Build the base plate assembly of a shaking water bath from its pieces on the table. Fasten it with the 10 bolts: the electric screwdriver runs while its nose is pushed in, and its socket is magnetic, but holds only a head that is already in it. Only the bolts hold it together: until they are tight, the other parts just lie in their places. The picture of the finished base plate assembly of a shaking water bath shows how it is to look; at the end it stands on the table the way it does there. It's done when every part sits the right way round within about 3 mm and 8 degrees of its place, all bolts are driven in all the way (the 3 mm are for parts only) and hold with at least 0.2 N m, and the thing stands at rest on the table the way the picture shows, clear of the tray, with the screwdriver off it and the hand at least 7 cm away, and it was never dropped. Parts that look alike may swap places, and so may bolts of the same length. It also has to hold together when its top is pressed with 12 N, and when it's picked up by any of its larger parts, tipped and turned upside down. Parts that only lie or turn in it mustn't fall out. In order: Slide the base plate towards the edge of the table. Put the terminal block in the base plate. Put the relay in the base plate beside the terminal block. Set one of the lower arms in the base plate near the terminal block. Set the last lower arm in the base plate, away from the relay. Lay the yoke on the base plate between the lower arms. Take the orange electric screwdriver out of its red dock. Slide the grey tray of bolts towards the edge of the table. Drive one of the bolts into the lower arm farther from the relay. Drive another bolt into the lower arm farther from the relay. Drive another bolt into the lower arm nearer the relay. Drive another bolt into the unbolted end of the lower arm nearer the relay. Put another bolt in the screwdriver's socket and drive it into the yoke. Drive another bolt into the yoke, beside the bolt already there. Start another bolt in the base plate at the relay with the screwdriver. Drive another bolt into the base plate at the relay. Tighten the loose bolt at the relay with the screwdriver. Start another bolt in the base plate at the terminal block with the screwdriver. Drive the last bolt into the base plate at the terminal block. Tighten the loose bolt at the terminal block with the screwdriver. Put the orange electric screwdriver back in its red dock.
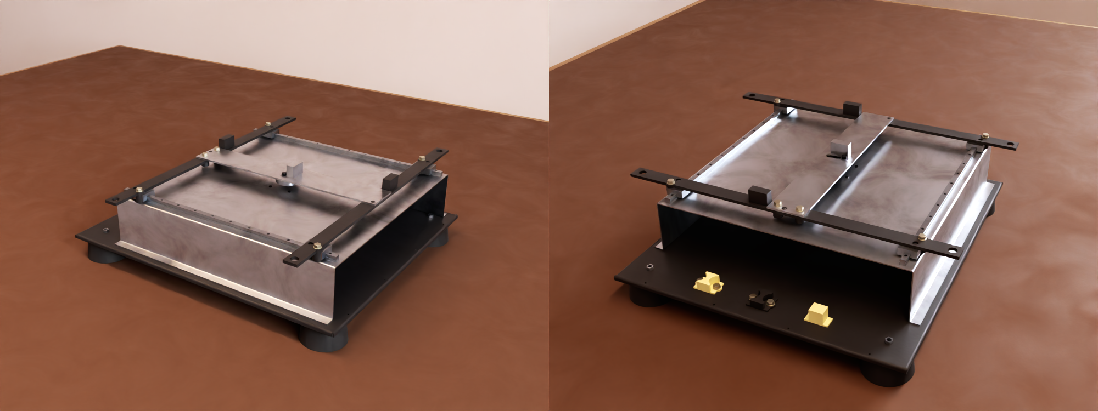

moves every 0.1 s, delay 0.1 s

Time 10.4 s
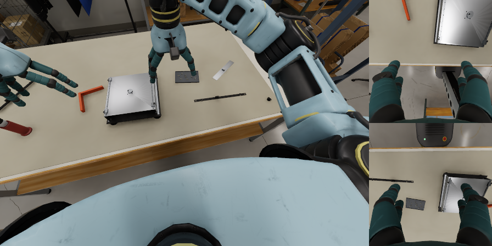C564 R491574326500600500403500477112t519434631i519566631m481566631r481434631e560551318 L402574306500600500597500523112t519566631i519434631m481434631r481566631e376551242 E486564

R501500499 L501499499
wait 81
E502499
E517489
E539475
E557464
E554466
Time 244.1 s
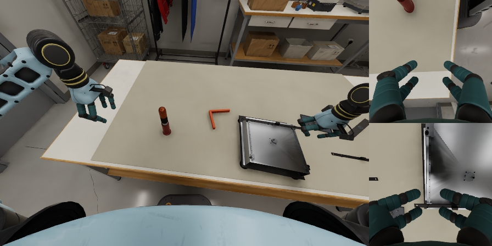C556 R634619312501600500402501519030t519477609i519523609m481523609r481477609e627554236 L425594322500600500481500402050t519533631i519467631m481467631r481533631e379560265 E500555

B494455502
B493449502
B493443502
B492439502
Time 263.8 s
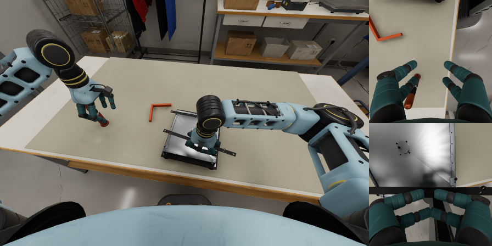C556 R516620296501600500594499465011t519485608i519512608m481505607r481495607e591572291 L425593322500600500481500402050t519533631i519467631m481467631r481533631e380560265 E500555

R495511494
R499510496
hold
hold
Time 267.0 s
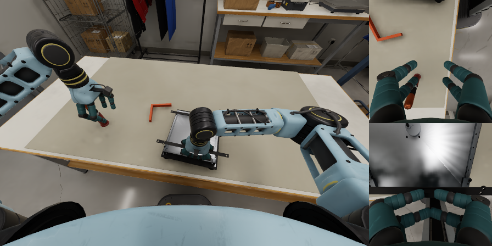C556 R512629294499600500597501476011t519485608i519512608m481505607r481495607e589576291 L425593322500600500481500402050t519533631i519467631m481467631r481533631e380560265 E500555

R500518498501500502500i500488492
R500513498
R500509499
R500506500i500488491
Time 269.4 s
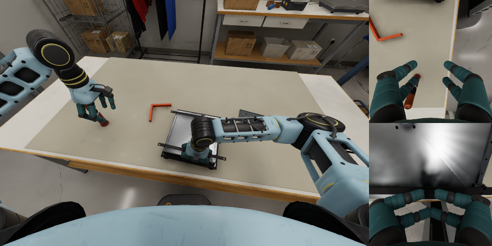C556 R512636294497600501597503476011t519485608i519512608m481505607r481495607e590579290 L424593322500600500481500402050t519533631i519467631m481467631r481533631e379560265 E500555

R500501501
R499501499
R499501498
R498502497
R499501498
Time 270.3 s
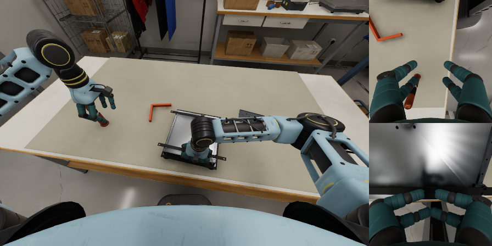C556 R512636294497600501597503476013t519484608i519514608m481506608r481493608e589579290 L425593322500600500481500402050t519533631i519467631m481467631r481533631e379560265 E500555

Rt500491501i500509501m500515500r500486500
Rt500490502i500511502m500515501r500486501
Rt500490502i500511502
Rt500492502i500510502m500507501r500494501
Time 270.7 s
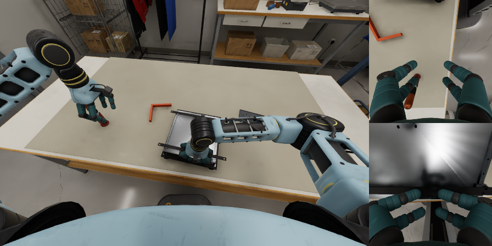C556 R511636294497600501597503476028t519476609i519520607m481518608r481481608e590579290 L425593322500600500481500402050t519533631i519467631m481467631r481533631e380560265 E500555

Rt500494502i500508502
hold
R501501499t500494502i500507503
R501499499t500493502
R500494496t500501500i500500501m500498499r500501499
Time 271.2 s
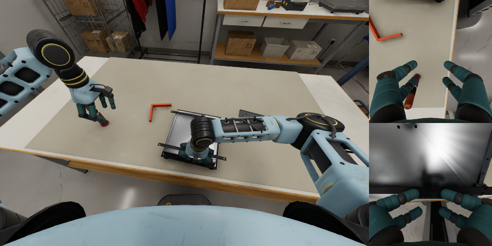C556 R511636294497600501597503476033t519475609i519524608m481523609r481478609e589579290 L425593323500600500481500402050t519533631i519467631m481467631r481533631e379560265 E500555

R498487492t500505497i500494498m500494497r500506497
R497480484499500499500t500509495i500487494m500489494r500511495
R496475475499500498500t500511494i500484491m500487492r500513492
R496476473499500497500t500498502i500503502m500505503r500495503
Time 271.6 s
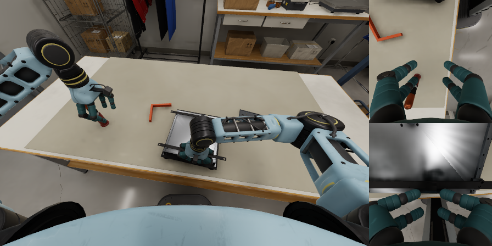C556 R511631290498600501597502476021t519480607i519517606m481516605r481484605e588577291 L425593322500600500481500402050t519533631i519467631m481467631r481533631e379560265 E500555

R497480475m500509505
R498486483
hold
hold
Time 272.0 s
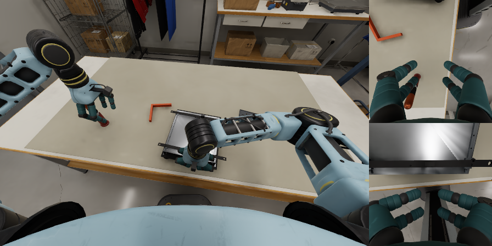C556 R509625283500600500597500476027t519477609i519521608m481521608r481479608e585576293 L425593322500600500481500402050t519533631i519467631m481467631r481533631e380560265 E500555

hold
Ri500501500r500499500
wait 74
Rt500503500i500498500m500498500r500503500
R502498499t500503498i500496498m500496498r500504498
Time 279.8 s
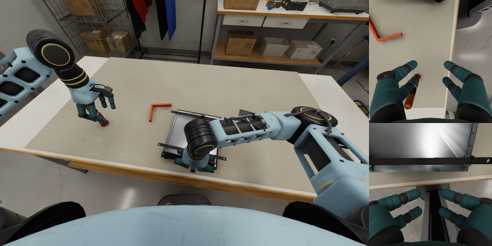C556 R509625282500600500597500476029t519477609i519523609m481522609r481477609e585576293 L425593322500600500481500402050t519533631i519467631m481467631r481533631e380560265 E500555

R502495500500501500500t500509495i500487493m500487493r500513493
R507491505500505500500t500513491i500480486m500480486r500520486
R513489510500510500500t500513491i500481486m500482486r500519486
R524490516500517500500t500496503i500507506m500508506r500493506
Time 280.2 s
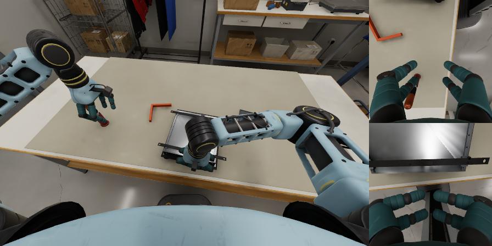C556 R511622284500600500596500471002t519488606i519506600m481506600r481494600e587575292 L425593322500600500481500402050t519533631i519467631m481467631r481533631e380560265 E500555

R533492521500522500500r500487509
R540496527500528500500m500512508
R544498532500532499500
R548499534500535499500
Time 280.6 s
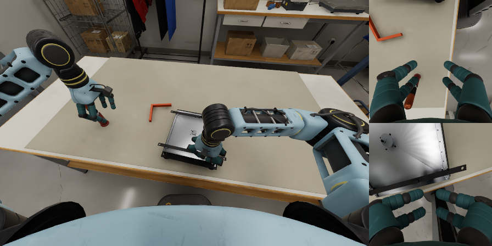C556 R521620291500600500585500448020t519481609i519517609m481518608r481483609e596573288 L425593322500600500481500402050t519533631i519467631m481467631r481533631e379560265 E500555

R551499532501536499500
R554500527501537499500
R557500523501537499500
R559501519500536499500
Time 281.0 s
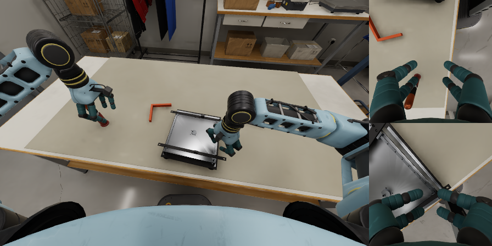C556 R539620302500600500555500416022t519481609i519519609m481519609r481481609e609570277 L425593322500600500481500402050t519533631i519467631m481467631r481533631e379560265 E500555

R559501515500536500500
R558501512500535500500
R556501510500534499500
R556503510500533499500
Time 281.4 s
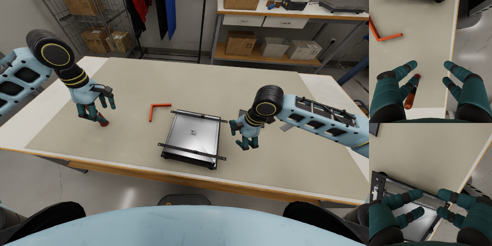C556 R560621308499600499514499401022t519481609i519519609m481519609r481481609e620565263 L424593322500600500481500402050t519533631i519467631m481467631r481533631e379560265 E500555

R558504511500534499500
R560505511500535499500
R562505512500536499500
R562507512501536499500
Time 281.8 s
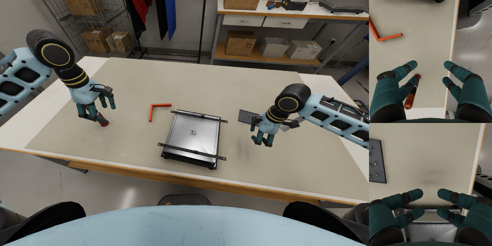C556 R583622312499600499468499405022t519481609i519519609m481519609r481481609e625560249 L424593323500600500481500402050t519533631i519467631m481467631r481533631e379560265 E500555

R562509511501536499500
R560510511501535499500
R560509511500535499500
R559510511500536499500
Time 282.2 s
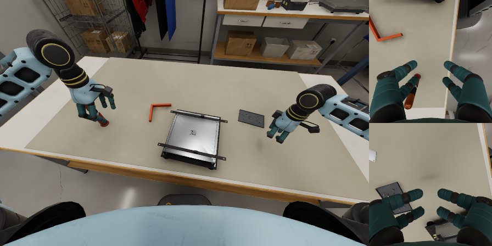C556 R604626316499600499431499428022t519481609i519519609m481519609r481481609e626558244 L424593323500600500481500402050t519533631i519467631m481467631r481533631e379560265 E500555

R559511511500536499500
R558512510500535499500
R556512510500533499500
R552510510501531499500
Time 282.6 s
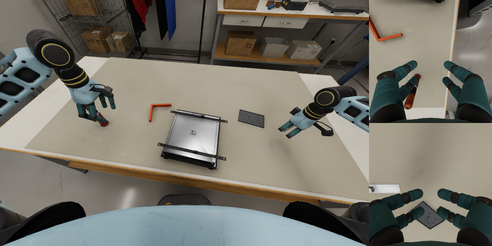C556 R622629319499600499409499458022t519481609i519519609m481519609r481481609e626559244 L424593323500600500481500402050t519533631i519467631m481467631r481533631e379560265 E500555

R547509510501528499500
R537506507501522499500
R525504503500516499500
R514502501
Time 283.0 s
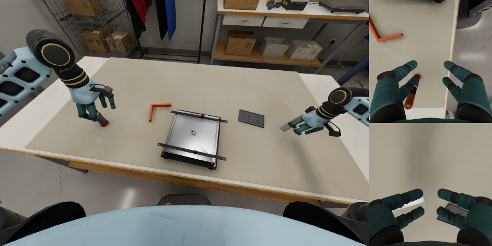C556 R639633322499600500400499491022t519481609i519519609m481519609r481481609e625562249 L424593322499600500481500402050t519533631i519467631m481467631r481533631e379560265 E500555

R505500500500504499500
hold
R499499499
hold
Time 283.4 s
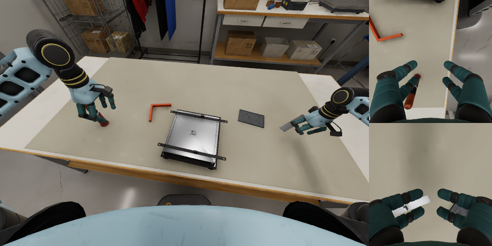C556 R641633323499600499400499495022t519481609i519519609m481519609r481481609e625562250 L424593322499600500481500402050t519533631i519467631m481467631r481533631e379560265 E500555

hold
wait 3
B498494505
B494485513
B490473522
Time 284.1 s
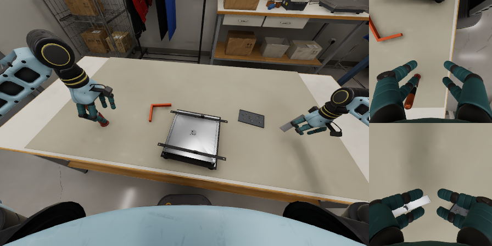C556 R641633322500600499400500495022t519481609i519519609m481519609r481481609e625562249 L425593322500600500481500402050t519533631i519467631m481467631r481533631e380560265 E500555

B487463531
B484453538
B482446545
B480440549
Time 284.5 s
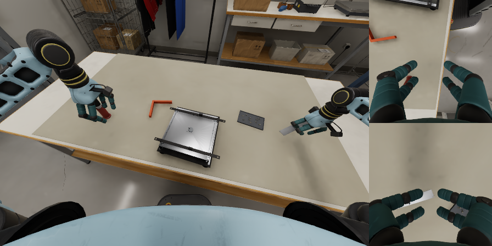C556 R641633322500600500400500495022t519481609i519519609m481519609r481481609e628562250 L425593322500600500481500402050t519533631i519467631m481467631r481533631e382560262 E500555

B479437552
B479436553
B479437553
B480439550
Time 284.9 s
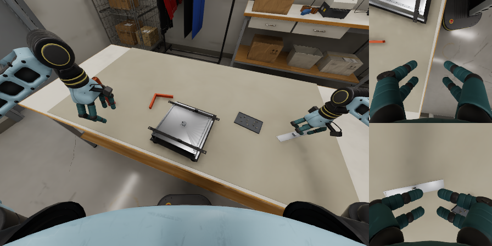C556 R641633323499600500400499495022t519481609i519519609m481519609r481481609e625562250 L424593323500600500481500402050t519533631i519467631m481467631r481533631e379560265 E500555

B482444546
B484452540
B486461532
B490471524
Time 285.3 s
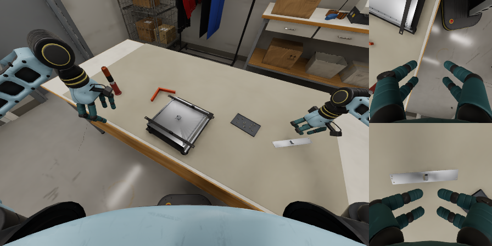C556 R640633323499600499400499495022t519481609i519519609m481519609r481481609e625562251 L424593323499600500481500402050t519533631i519467631m481467631r481533631e379560263 E500555

B494482515
hold
hold
hold
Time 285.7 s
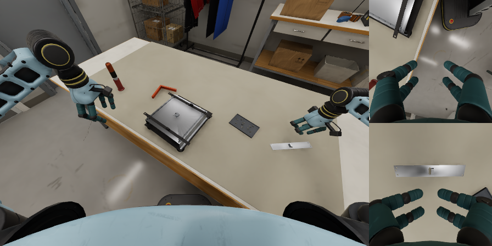C556 R640633323499600499400499495022t519481609i519519609m481519609r481481609e624562250 L424593323499600500481500402050t519533631i519467631m481467631r481533631e378560265 E500555

hold
hold
hold
hold
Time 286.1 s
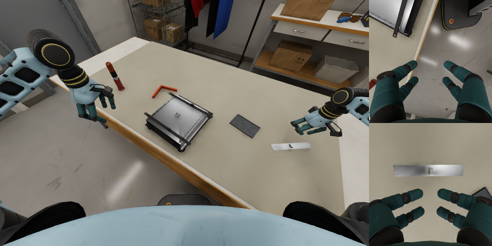C556 R641633322500600500400500495022t519481609i519519609m481519609r481481609e625562249 L425593322500600500481500402050t519533631i519467631m481467631r481533631e379560265 E500555

hold
hold
hold
hold
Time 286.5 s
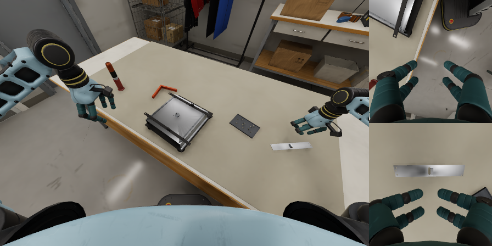C556 R641633322500600500400499495022t519481609i519519609m481519609r481481609e625562249 L424593323499600500481500402050t519533631i519467631m481467631r481533631e379560265 E500555

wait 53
R499501499
R499505498
R499512497
R498521494
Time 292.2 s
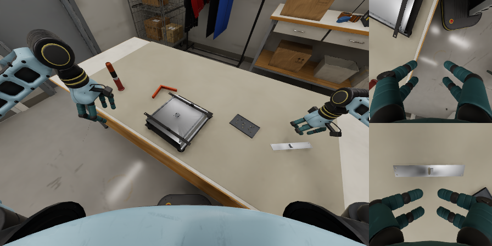C556 R641633322499600500400499495022t519481609i519519609m481519609r481481609e625562249 L424593323499600500481500402050t519533631i519467631m481467631r481533631e379560265 E500555

R497530492
R496535490
R496537490
R496536490
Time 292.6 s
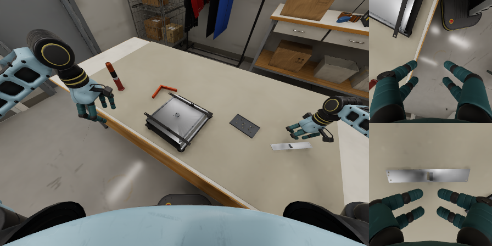C556 R640645320499600499400499495022t519481609i519519609m481519609r481481609e624565249 L424593323499600500481500402050t519533631i519467631m481467631r481533631e379560265 E500555

R497533492
R499528494501500499500
R500521496
R499513498
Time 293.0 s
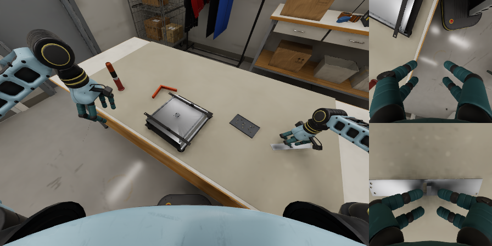C556 R639655318499600499400499495022t519481609i519519609m481519609r481481609e624567250 L424593323499600500481500402050t519533631i519467631m481467631r481533631e379560265 E500555

R500507498
hold
Rt500502501i500498501m500498501r500503500
Rt500504501i500496501m500495500r500505500
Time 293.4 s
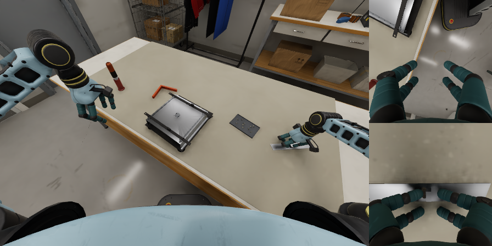C556 R640658318500600500400500495021t519481608i519518608m481519609r481481609e624569251 L425593323500600500481500402050t519533631i519467631m481467631r481533631e379560265 E500555

Rt500504501r500505500
Rt500504501i500496501m500495500r500505500
Rt500499501i500496501m500495500r500505500
R498503499t500498501i500496501m500495500r500505500
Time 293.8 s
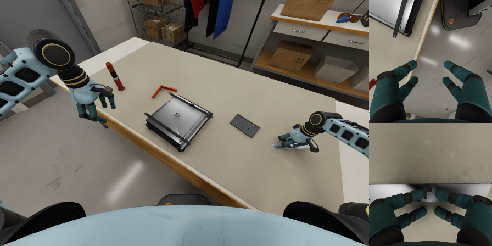C556 R640658318501600500400500495013t519485608i519514608m481514609r481486609e623569251 L424593323500600500481500402050t519533631i519467631m481467631r481533631e379560265 E500555

Ri500496501m500495500r500505500
Ri500496501m500495500r500505500
Ri500496501m500495500r500505500
Ri500496501m500496500r500504500
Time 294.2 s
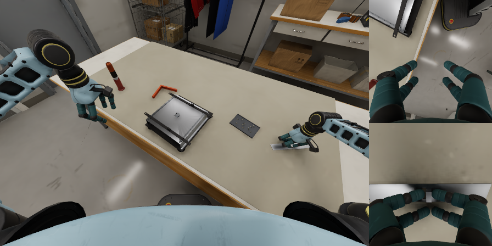C556 R640658318501600500400501495009t519484608i519509608m481508609r481492609e624569251 L425593323500600500481500402050t519533631i519467631m481467631r481533631e379560265 E500555

Rt500502499i500498499m500497497r500503497
Rt500506497i500494495m500492493r500508493
Rt500509494i500490491m500488489r500512489
hold
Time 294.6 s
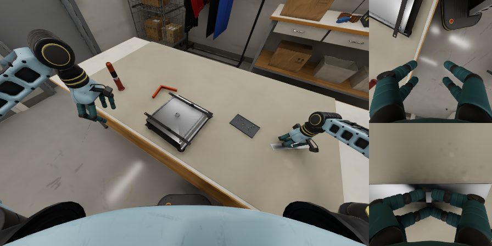C556 R639658318501600500400501495007t519484607i519507607m481505608r481495608e623569251 L424593323500600500481500402050t519533631i519467631m481467631r481533631e379560265 E500555

Rt500509495i500489492
Rm500489491r500512491
Rt500507497
hold
R500500500
R500498500m500488491
hold
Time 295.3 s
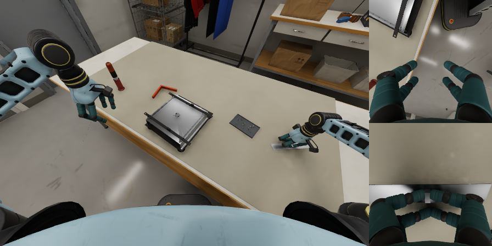C556 R639658317500600500400500495002t519487607i519505606m481505608r481495608e623569251 L424593323500600500481500402050t519533631i519467631m481467631r481533631e379560265 E500555

hold
Rt500506496i500490493r500512490
hold
R499498499
R499496499i500490492
R500490499
